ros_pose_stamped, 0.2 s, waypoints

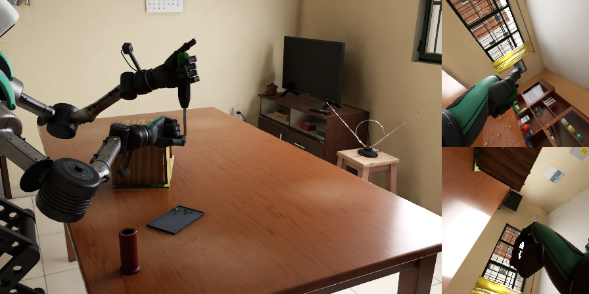R 580 -68 209, 96 -22 -19, 24 97 6, 0, tips 17 40 106, 19 52 108, 6 45 63, -10 43 56, -22 42 51. L 580 -121 436, 20 -95 24, -96 -24 -16, 0, tips 67 -95 79, 21 -37 82, 6 -29 71, -11 -29 71, -29 -43 75. Base. Camera 156 -1243 582, 39 87 -30, 91 -41 0
right_pose: {position: {x: 0.5800, y: -0.0681, z: 0.2089}, orientation: {x: 0.111, y: 0.764, z: -0.053, w: 0.634}}
right_gripper: {position: 0.0000}
right_thumb: {thumb_x: 0.0175, thumb_y: 0.0396, thumb_z: 0.1060}
right_index: {index_x: 0.0194, index_y: 0.0521, index_z: 0.1078}
right_middle: {middle_x: 0.0063, middle_y: 0.0448, middle_z: 0.0628}
right_ring: {ring_x: -0.0100, ring_y: 0.0432, ring_z: 0.0560}
right_little: {little_x: -0.0217, little_y: 0.0420, little_z: 0.0508}
left_pose: {position: {x: 0.5804, y: -0.1208, z: 0.4362}, orientation: {x: 0.447, y: -0.425, z: 0.649, w: 0.445}}
left_gripper: {position: 0.0000}
left_thumb: {thumb_x: 0.0670, thumb_y: -0.0946, thumb_z: 0.0788}
left_index: {index_x: 0.0213, index_y: -0.0373, index_z: 0.0820}
left_middle: {middle_x: 0.0055, middle_y: -0.0286, middle_z: 0.0712}
left_ring: {ring_x: -0.0106, ring_y: -0.0294, ring_z: 0.0707}
left_little: {little_x: -0.0286, little_y: -0.0435, little_z: 0.0755}
base: {forward: 0.0000, left: 0.0000, turn_left: 0.000}

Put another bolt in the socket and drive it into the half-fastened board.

right_pose: {position: {x: 0.5796, y: -0.0681, z: 0.2092}, orientation: {x: 0.111, y: 0.764, z: -0.053, w: 0.634}}
right_thumb: {thumb_x: 0.0184, thumb_y: 0.0437, thumb_z: 0.1040}
right_index: {index_x: 0.0202, index_y: 0.0472, index_z: 0.1048}
right_middle: {middle_x: 0.0063, middle_y: 0.0448, middle_z: 0.0627}
right_ring: {ring_x: -0.0102, ring_y: 0.0426, ring_z: 0.0557}
right_little: {little_x: -0.0213, little_y: 0.0419, little_z: 0.0508}
left_pose: {position: {x: 0.5786, y: -0.1201, z: 0.4367}, orientation: {x: 0.444, y: -0.433, z: 0.645, w: 0.448}}
left_thumb: {thumb_x: 0.0640, thumb_y: -0.0956, thumb_z: 0.0798}
left_index: {index_x: 0.0213, index_y: -0.0365, index_z: 0.0792}
left_middle: {middle_x: 0.0055, middle_y: -0.0308, middle_z: 0.0666}
left_ring: {ring_x: -0.0106, ring_y: -0.0311, ring_z: 0.0675}
left_little: {little_x: -0.0287, little_y: -0.0433, little_z: 0.0747}
base: {forward: -0.0001, left: 0.0000, turn_left: 0.000}
